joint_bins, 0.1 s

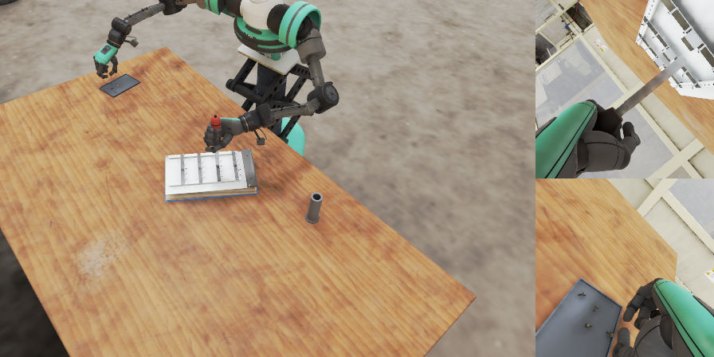R joints 40 66 -24 98 55 -57 19, 603 -410 37, 8 -4 -100, 100 1 8, 2, tips 17 35 106, 18 59 108, 6 43 74, -10 40 66, -21 39 59. L joints 51 49 -20 86 86 -33 -124, 743 333 186, 98 17 -11, -15 98 16, 0, tips 35 -64 103, 20 -38 67, 5 -36 67, -10 -32 63, -22 -31 61. Torso joints 152. Base. Camera 1405 1048 1115, -55 -39 -74, -63 77 6

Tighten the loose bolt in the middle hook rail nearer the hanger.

128 128 128 128 128 128 128 4 128 128 128 128 128 128 128 128 128 128 128 128 128 128 128 120 131 130 140 132 130 128 0 128 128 128 128 128 128 128 128 128 128 128 128 128 128 128 128 128 128 128
